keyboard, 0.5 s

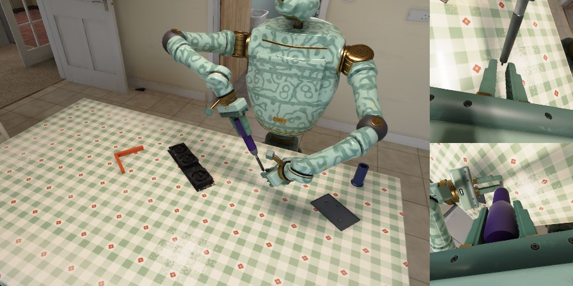R 108 573 875, 45 87 -21, -56 46 69, 37. L 198 729 830, -36 65 67, 74 -24 63, 15. Base. Camera 821, 0 58 81, 100 -1 0

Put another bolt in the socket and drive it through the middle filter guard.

R> a13 r10 w10 j1 x10 L> d25 r18 s32 k5 e5 j2
